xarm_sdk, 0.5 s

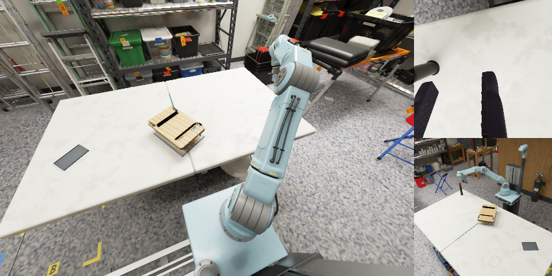R 479 -404 284, -47 0 -88, -2 100 0, 46. Base. Camera 11 159 693, 59 -21 -78, -34 -94 0
arm.set_servo_cartesian([479.4, -403.5, 283.7, 179.8, -28.1, -179.0])
arm.set_gripper_position(541)
base.move(0.0, 0.0, 0.0)

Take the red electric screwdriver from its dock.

arm.set_servo_cartesian([479.3, -403.4, 283.8, 179.8, -28.1, -179.0])
base.move(-0.4, -109.5, 0.1)
